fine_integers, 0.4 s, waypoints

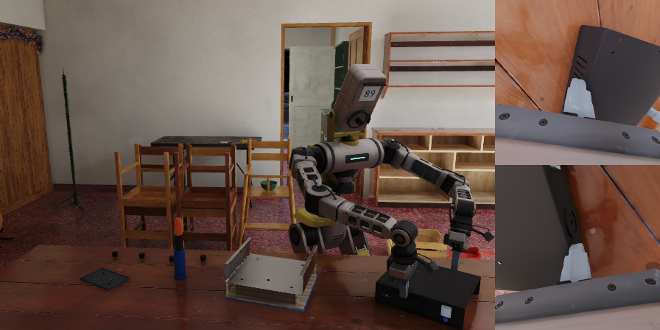R 564 -197 65, -10 20 -97, 42 -88 -22, 0. L 526 75 62, 18 -35 -92, 40 -82 40, 0. Base. Camera 1378 -1124 702, -87 44 -21, 45 89 -1
56415,-19677,6547,-28496,-6434,803,0,52633,7531,6239,26683,6232,1423,0,0,0,0

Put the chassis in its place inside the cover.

55970,-18335,10547,-28114,-6522,897,0,52631,6413,9739,26414,6026,1370,19,-38,-3,4
